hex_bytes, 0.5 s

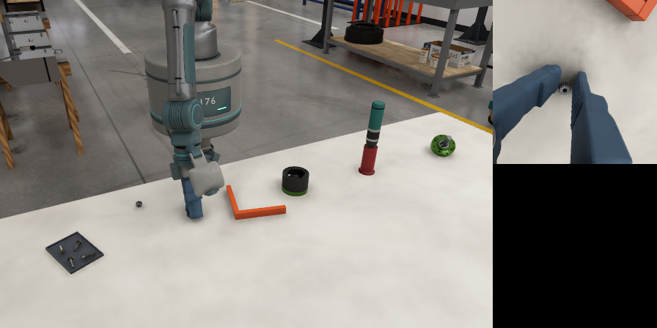R -123 622 828, 8 97 -21, 36 -23 -91, 20. Base. Camera 635, 0 50 87, 100 -1 0

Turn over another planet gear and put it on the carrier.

8007EF81780D7FB81DE1A800800800
